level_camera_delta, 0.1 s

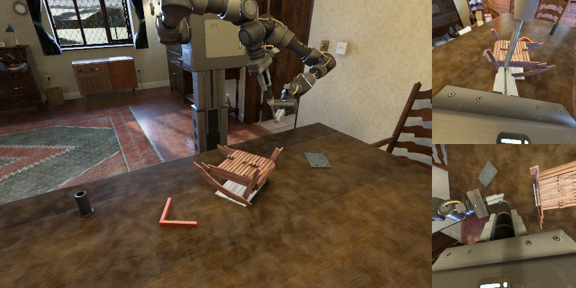R 199 254 983, 34 93 10, -55 28 -79, 31. L 266 418 1010, -48 41 -78, -78 19 59, 2. Base. Camera 657, -1 47 88, 100 2 0

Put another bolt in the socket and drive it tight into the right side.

R500499501501500500469 L499500500500500500514 B500500500
